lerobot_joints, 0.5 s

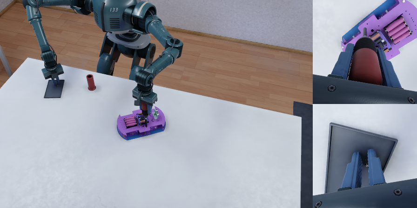R joints 112 19 -147 96 -65 42 -3, 464 -164 15, 0 0 -100, -85 53 0, 11. L joints 93 59 -84 63 87 -99 -1, 520 487 193, -1 1 -100, -8 -100 -1, 35. Torso joints 330. Base. Camera 1404 1029 1378, -59 -32 -74, -48 88 0
{"right_j1.pos": 112.2, "right_j2.pos": 19.4, "right_j3.pos": -147.3, "right_j4.pos": 96.3, "right_j5.pos": -65.2, "right_j6.pos": 41.8, "right_j7.pos": -3.4, "right_grip.pos": 10, "left_j1.pos": 93.2, "left_j2.pos": 59.1, "left_j3.pos": -83.7, "left_j4.pos": 62.7, "left_j5.pos": 87.2, "left_j6.pos": -99.4, "left_j7.pos": -1.4, "left_grip.pos": 32, "t1.pos": 330.0, "forward.pos": 0.0, "left.pos": 0.0, "turn_left.pos": 0.0}

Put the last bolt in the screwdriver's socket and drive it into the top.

{"right_j1.pos": 112.1, "right_j2.pos": 19.3, "right_j3.pos": -147.3, "right_j4.pos": 96.3, "right_j5.pos": -65.3, "right_j6.pos": 41.7, "right_j7.pos": -3.3, "right_grip.pos": 0, "left_j1.pos": 93.4, "left_j2.pos": 59.1, "left_j3.pos": -83.7, "left_j4.pos": 62.8, "left_j5.pos": 87.1, "left_j6.pos": -99.5, "left_j7.pos": -1.3, "left_grip.pos": 0, "t1.pos": 330.0, "forward.pos": 0.0, "left.pos": 0.1, "turn_left.pos": 0.0}
